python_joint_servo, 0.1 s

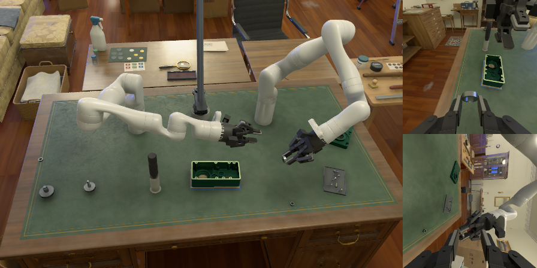R joints -17 69 -83 103 11 8 151, 466 147 306, 0 97 -26, 0 26 97, 39. L joints -37 37 -23 91 -38 70 120, 540 285 249, 9 -76 -64, -99 -10 -1, 27. Camera 1457 -208 1349, -70 10 -71, 12 99 2
right.servo_j([-0.304, 1.208, -1.449, 1.805, 0.195, 0.143, 2.644])
right.gripper.move(0.039)
left.servo_j([-0.645, 0.642, -0.398, 1.589, -0.666, 1.228, 2.094])
left.gripper.move(0.027)

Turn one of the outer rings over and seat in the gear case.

right.servo_j([-0.296, 1.209, -1.446, 1.801, 0.197, 0.139, 2.642])
left.servo_j([-0.757, 0.678, -0.457, 1.648, -0.734, 1.339, 2.213])
left.gripper.move(0.022)
